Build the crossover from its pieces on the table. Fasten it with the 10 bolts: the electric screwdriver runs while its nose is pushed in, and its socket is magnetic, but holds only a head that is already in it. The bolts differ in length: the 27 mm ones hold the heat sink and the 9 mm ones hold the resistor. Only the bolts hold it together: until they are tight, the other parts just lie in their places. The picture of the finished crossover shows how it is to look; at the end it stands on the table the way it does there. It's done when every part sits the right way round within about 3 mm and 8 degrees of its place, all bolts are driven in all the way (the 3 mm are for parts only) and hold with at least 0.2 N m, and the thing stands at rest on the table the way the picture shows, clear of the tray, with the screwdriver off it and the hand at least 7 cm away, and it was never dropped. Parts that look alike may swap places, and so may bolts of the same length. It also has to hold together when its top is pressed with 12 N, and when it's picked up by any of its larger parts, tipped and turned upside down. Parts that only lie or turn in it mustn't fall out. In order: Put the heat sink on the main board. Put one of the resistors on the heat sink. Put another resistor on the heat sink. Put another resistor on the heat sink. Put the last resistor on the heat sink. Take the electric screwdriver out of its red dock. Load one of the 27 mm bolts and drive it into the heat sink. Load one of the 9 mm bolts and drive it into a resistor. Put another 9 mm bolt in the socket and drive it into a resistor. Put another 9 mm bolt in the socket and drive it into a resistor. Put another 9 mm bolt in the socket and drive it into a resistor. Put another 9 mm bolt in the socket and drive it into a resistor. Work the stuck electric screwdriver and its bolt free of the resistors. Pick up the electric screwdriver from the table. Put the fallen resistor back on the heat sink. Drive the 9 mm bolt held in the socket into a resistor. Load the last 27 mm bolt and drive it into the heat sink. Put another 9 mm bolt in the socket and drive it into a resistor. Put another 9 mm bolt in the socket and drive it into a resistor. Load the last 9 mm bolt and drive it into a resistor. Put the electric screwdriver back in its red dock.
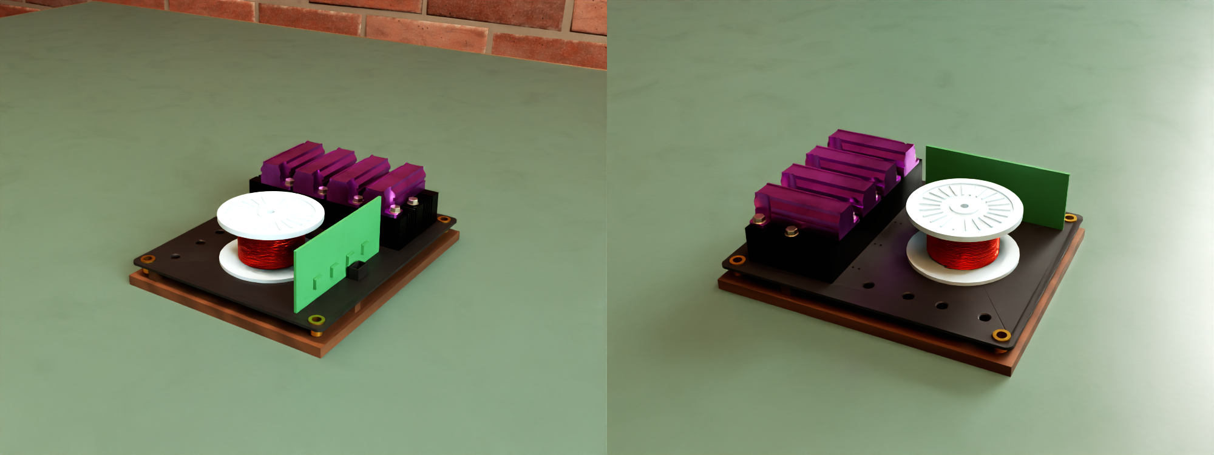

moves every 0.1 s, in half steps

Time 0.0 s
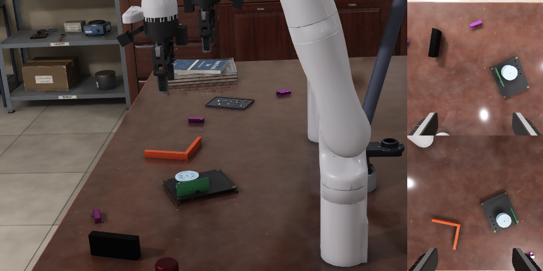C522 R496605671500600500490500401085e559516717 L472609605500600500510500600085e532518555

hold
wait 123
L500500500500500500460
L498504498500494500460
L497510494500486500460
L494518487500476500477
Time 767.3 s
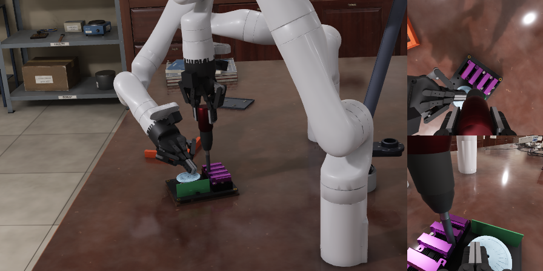C522 R481676643553548430420499440000e479596752 L491642644503600503578499438037e520526579

hold
hold
hold
hold
hold
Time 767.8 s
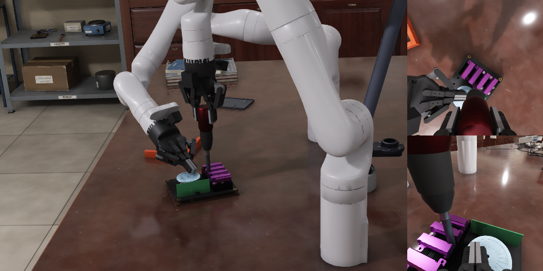C522 R481676643553548430420499440000e479596752 L491642644503600503578499438037e520526579

hold
hold
hold
hold
hold
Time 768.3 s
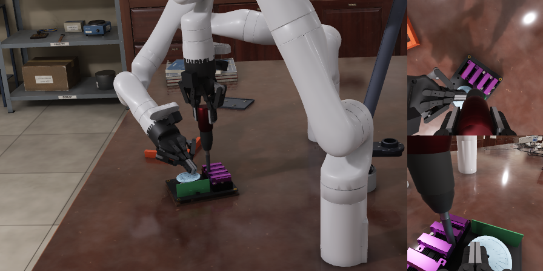C522 R481676643553548430420499440000e479596752 L491642644503600503578499438037e520526579

hold
hold
hold
hold
hold
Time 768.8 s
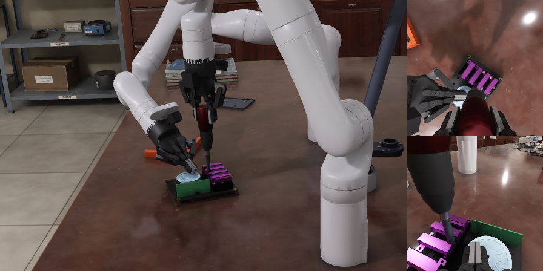C522 R481676643553548430420499440000e479596752 L491642644503600503578499438037e520526580

hold
hold
hold
hold
hold
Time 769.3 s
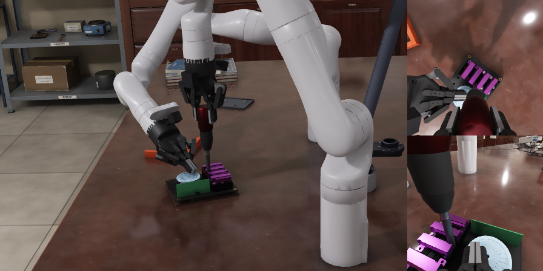C522 R481676643553548430420499440000e479596752 L491642644503600503578499438037e520526580

hold
hold
hold
hold
hold
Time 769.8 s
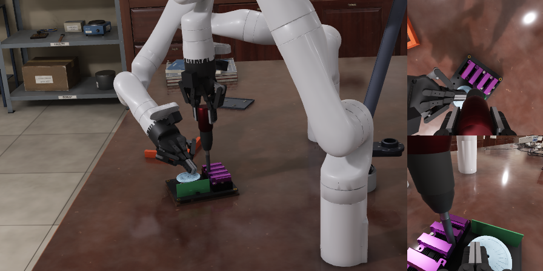C522 R481676643553548430420499440000e479596752 L491642644503600503578499438037e520526580

hold
hold
hold
hold
hold
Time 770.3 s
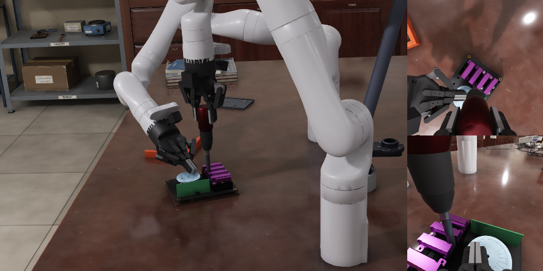C522 R481676643553548430420499440000e479596752 L491642644503600503578499438037e520526579

hold
hold
hold
L498496500499508504500
L498496500499520504500
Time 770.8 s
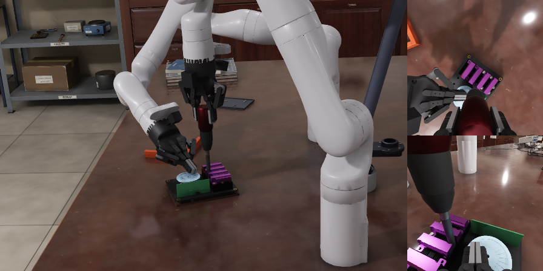C522 R481676643553548430420499440000e479596752 L491642644503600503577499436037e520526580

L498496500501532504500
L498498500501538504500
L498498500501536504500
L498498500501530504500
L498498500501520504500
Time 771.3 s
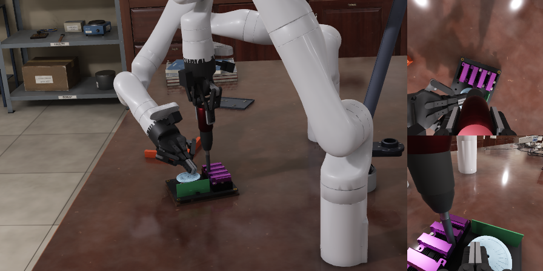C522 R481676643553548430420499440000e479596752 L491642644503600502555500417037e518526579

hold
hold
hold
hold
hold
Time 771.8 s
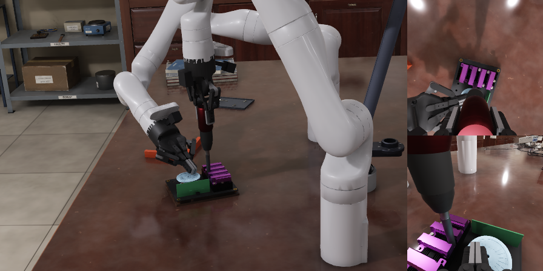C522 R481676643553548430420499440000e479596752 L491642644504600502552500415037e517526579

hold
hold
hold
hold
L498500500501490504500
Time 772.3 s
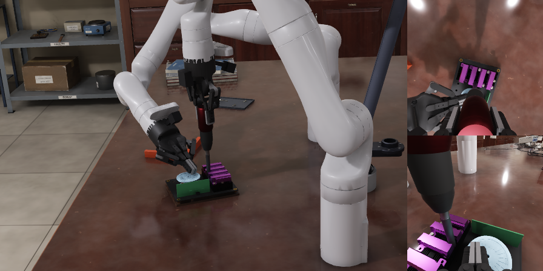C522 R481676643553548430420499440000e479596752 L491642644503600502552500415037e517526579

L500500500501468504500
L500500500501450504500
L500500500501442504500
L498500500499442504500e517494505
L498500500499442504500
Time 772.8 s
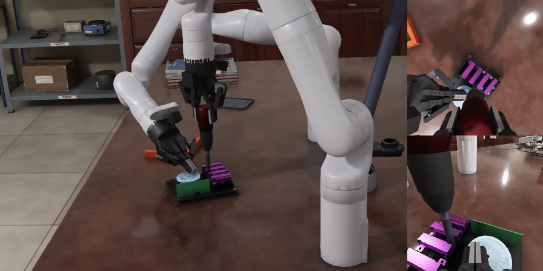C522 R481676643553548430420499440000e479596752 L491642644502600503582500443037e521525580

L498500500499454504500
L498498500499476504500
hold
hold
hold
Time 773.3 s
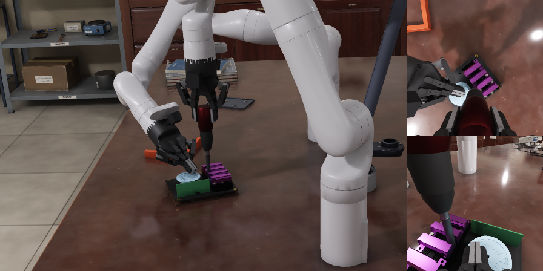C522 R481676643553548430420499440000e479596752 L491642644502600503592500461037e522525580

hold
hold
L498500500499490504500
L498500500499468504500
L498500500499452504500
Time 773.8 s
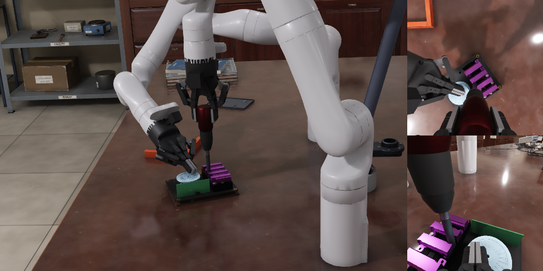C522 R481676643553548430420499440000e479596752 L491642644501600503596500470037e523525581

L498500500499444504500
L498500500498442502500
L498500500498442502500
L498500500496450503500
L498500500496472503500
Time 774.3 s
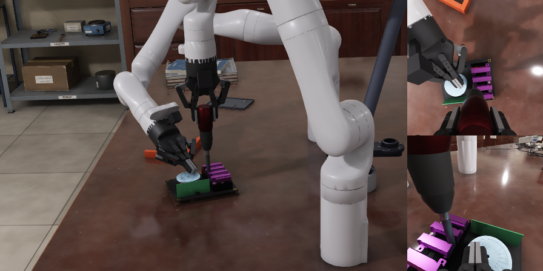C522 R481676643553548430420499440000e479596752 L491642644500600503599500516037e527524583

hold
hold
hold
hold
hold
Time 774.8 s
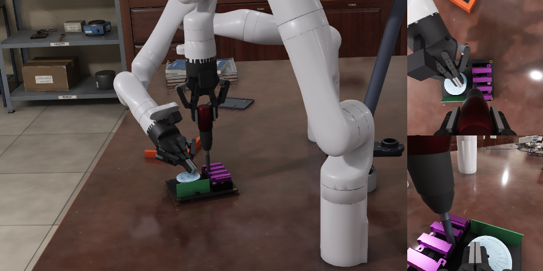C522 R481676643553548430420499440000e479596752 L491642644500600503597500523037e527524584

hold
hold
hold
hold
hold
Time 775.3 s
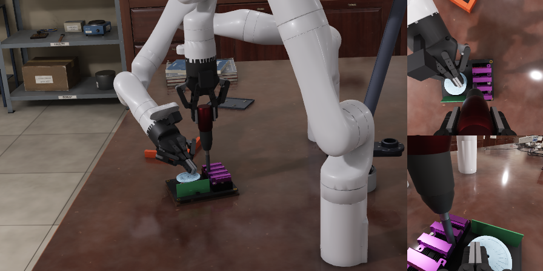C522 R481676643553548430420499440000e479596752 L491642644500600503597500523037e527524584

hold
hold
hold
hold
hold
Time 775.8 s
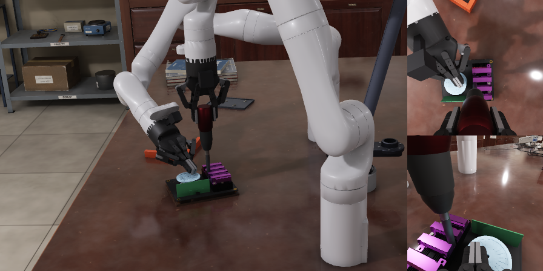C522 R481676643553548430420499440000e479596752 L491642644500600503597500523037e527524584

hold
hold
hold
hold
hold
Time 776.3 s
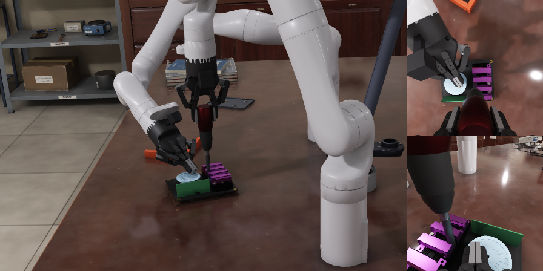C522 R481676643553548430420499440000e479596752 L491642644500600503597500523037e527524584

hold
hold
hold
hold
hold
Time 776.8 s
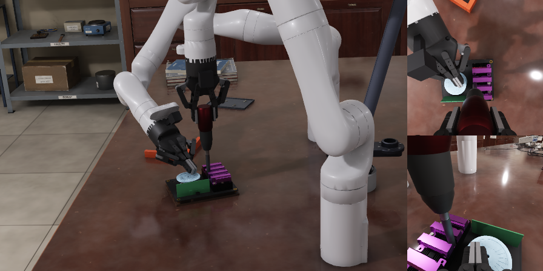C522 R481676643553548430420499440000e479596752 L491642644500600503597500523037e527524584

hold
hold
hold
hold
hold
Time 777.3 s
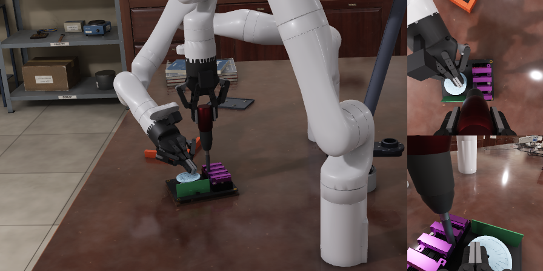C522 R481676643553548430420499440000e479596752 L491642644500600503597500523037e527524584

hold
hold
hold
hold
hold
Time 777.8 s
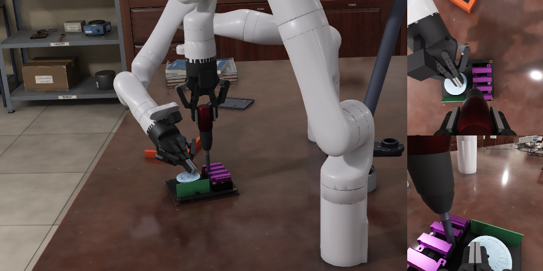C522 R481676643553548430420499440000e479596752 L491642644500600503597500523037e527524584

hold
hold
hold
hold
hold
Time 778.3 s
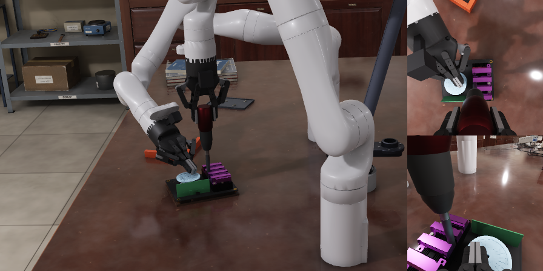C522 R481676643553548430420499440000e479596752 L491642644500600503597500523037e527524584

hold
hold
hold
hold
hold
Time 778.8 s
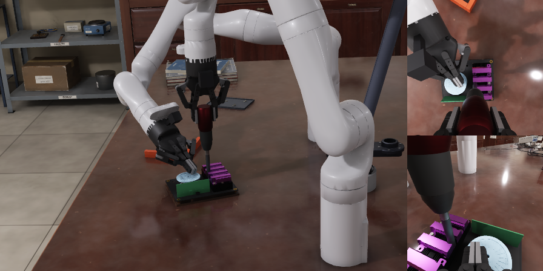C522 R481676643553548430420499440000e479596752 L491642644500600503597500523037e527524584

hold
hold
hold
hold
hold
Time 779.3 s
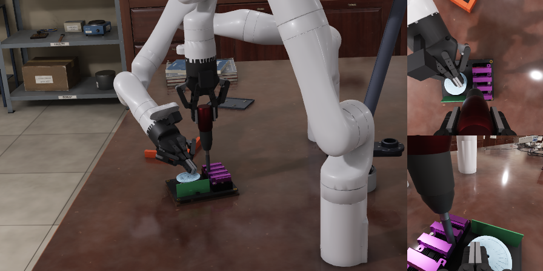C522 R481676643553548430420499440000e479596752 L491642644500600503597500523037e527524584

hold
hold
hold
hold
hold
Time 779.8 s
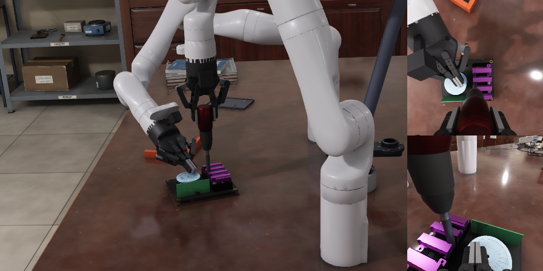C522 R481676643553548430420499440000e479596752 L491642644500600503597500523037e527524584

L500500498498500502500
hold
hold
hold
hold
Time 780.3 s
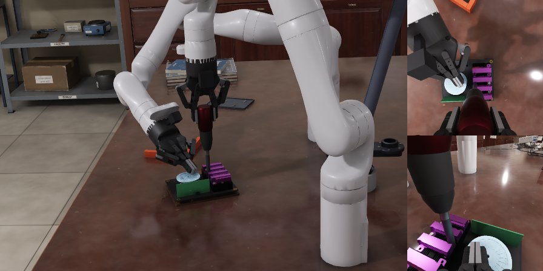C522 R480676643553548430420499440000e479596752 L491642644499600503597500523037e528524583

hold
hold
hold
L498500500
hold
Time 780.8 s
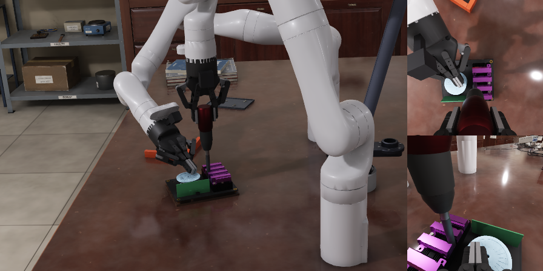C522 R480676643553548430420499440000e479596752 L491642644499600503597500523037e528524583

hold
hold
hold
hold
hold
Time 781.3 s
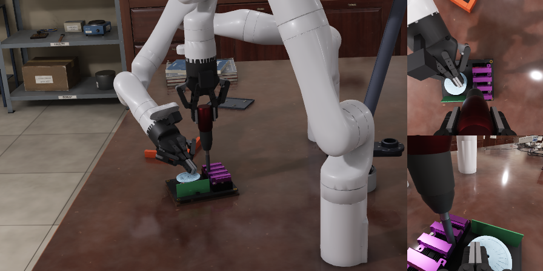C522 R480676643553548430420499440000e479596752 L491642644499600503597500523037e527524583

hold
hold
hold
hold
hold
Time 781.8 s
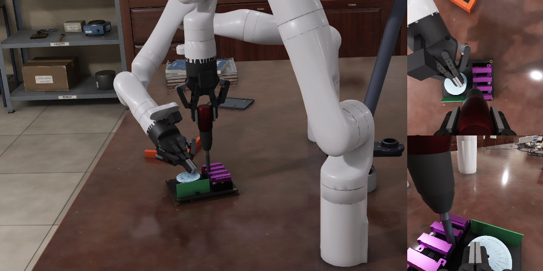C522 R480676643552548430420499440000e479596752 L491642644499600503597500523037e527524583

hold
hold
hold
hold
hold
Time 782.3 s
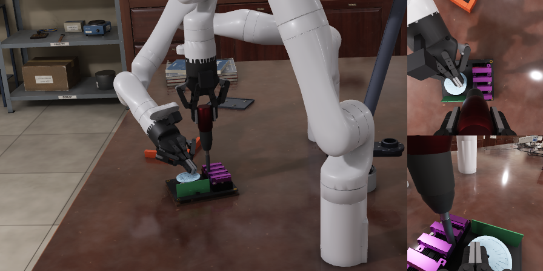C522 R480676643553548430420499440000e479596752 L491642644500600503597500523037e527524583

hold
hold
hold
hold
hold
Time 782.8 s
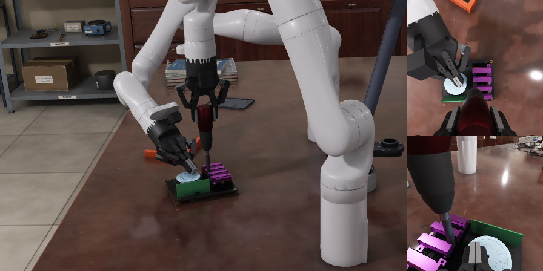C522 R480676643552548430420499440000e479596752 L491642644500600503597500523037e527524583

hold
hold
hold
hold
hold
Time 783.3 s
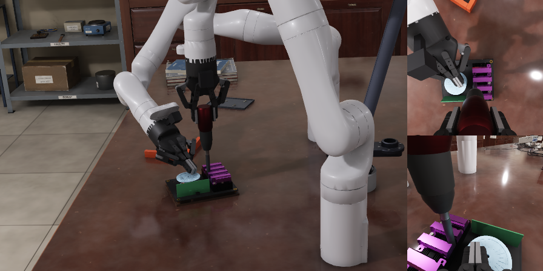C522 R480676643552548430420499440000e479596752 L491642644500600503597500523037e527524583

hold
hold
hold
hold
hold
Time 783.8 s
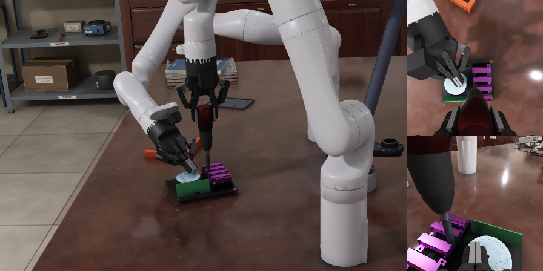C522 R480676643552548430420499440000e479596752 L491642644500600503597500523037e527524583

hold
hold
hold
hold
hold
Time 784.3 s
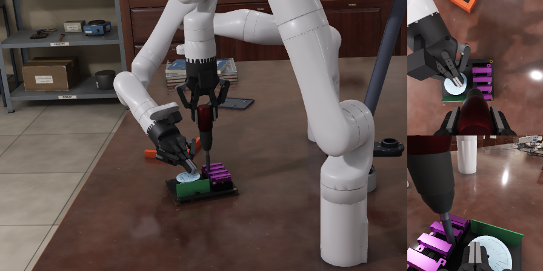C522 R480676643552548430420499440000e479596752 L491642644499600503597500523037e527524584

hold
hold
hold
hold
hold
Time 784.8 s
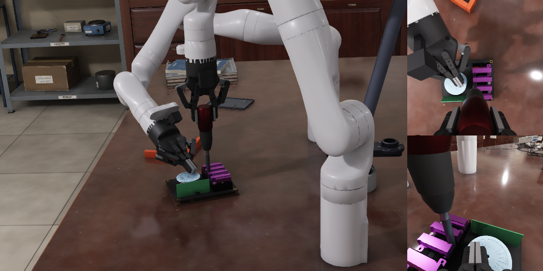C522 R480676643552548430420499440000e479596752 L491642644499600503597500523037e527524584

hold
hold
hold
hold
hold
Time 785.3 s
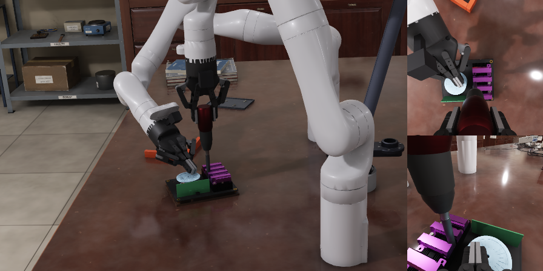C522 R480676643552548430420499440000e479596752 L491642644500600503597500523037e527524584

hold
hold
hold
hold
hold
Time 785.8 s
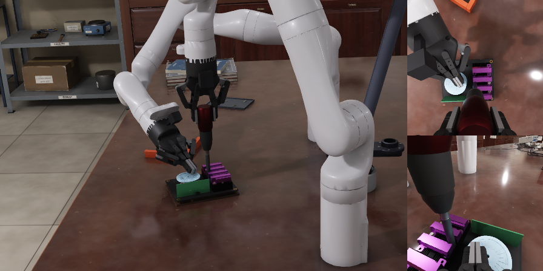C522 R480676643552548430420499440000e479596752 L491642644499600503597500523037e527524583

hold
hold
hold
hold
hold
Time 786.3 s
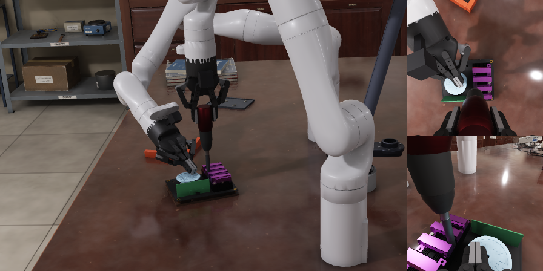C522 R480676643552548430420499440000e479596752 L491642644499600503597500523037e527524584

L500500498
R501532504 L499500496500500502500
R501528504 L499500494502500502500
R500524502 L499500494502500502500
R500516502 L499500494502500500500
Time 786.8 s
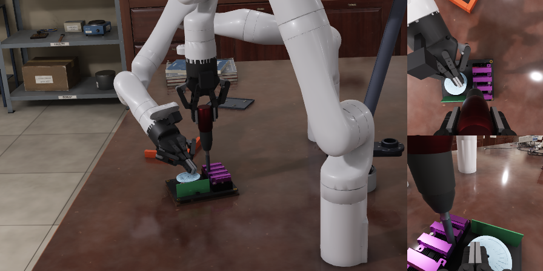C522 R480676643552548430420499440000e479596752 L491642643499600504597500523037e528523582

R500508502504502501518
R499498504
R495488507
R495480509
R496478511498504500500
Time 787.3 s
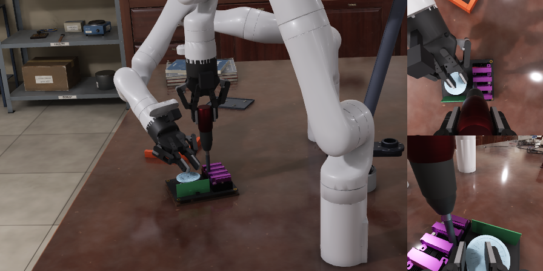C522 R480674644551550430420500440024e480593752 L491642643499600505597500523037e528523582

R502482512495510497500
R506484513493516497500
R516486510489518496500
R518492511487522496500
R522496511485524494500
